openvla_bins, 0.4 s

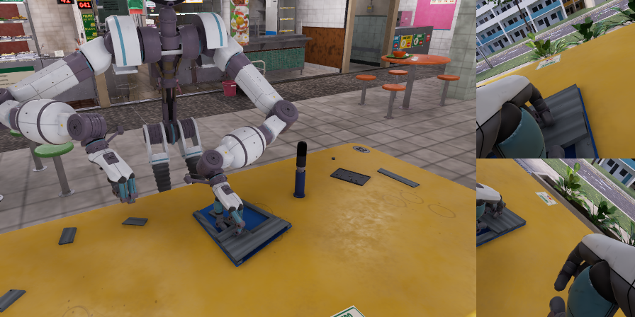R -348 131 1006, 2 91 41, 72 28 -64, 2, tips 24 42 133, 27 75 136, 9 55 93. L -27 251 1101, 6 99 15, -67 -7 74, 20, tips 24 -30 133, 25 -86 135, 9 -56 78. Base. Camera 1458, -3 -91 -42

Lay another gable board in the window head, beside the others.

128 128 128 128 128 128 5 128 128 128 128 128 128 128 128 128 128 128 128 128 128 128 46 128 133 129 127 122 130 128 128 128 128 128 128
